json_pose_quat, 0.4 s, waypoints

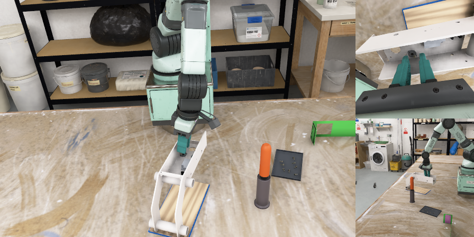R 387 20 927, -6 -18 -98, 95 -31 -1, 22. Camera 1247 88 1579, -84 -8 -54, -4 100 -8
{"arm": {"position": [0.387, 0.020, 0.927], "rotation": [0.054, 0.804, 0.587, -0.079], "gripper": 0.022}}

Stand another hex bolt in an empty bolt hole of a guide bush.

{"arm": {"position": [0.386, 0.030, 0.989], "rotation": [0.037, 0.711, 0.701, -0.042]}}
